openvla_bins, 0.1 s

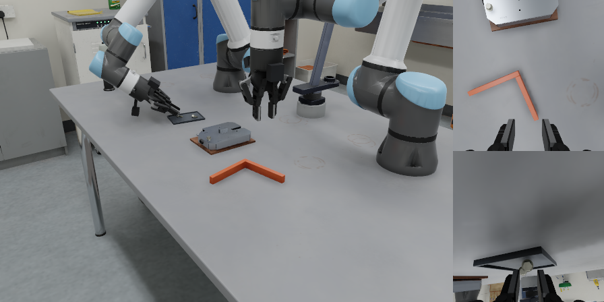R -185 -145 1360, 80 48 35, -6 -52 85, 20. L 92 -100 954, 1 90 43, 92 -18 36, 31. Camera 498, -1 -90 -44

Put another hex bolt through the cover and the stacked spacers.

129 130 129 128 128 128 61 128 128 128 128 128 128 96
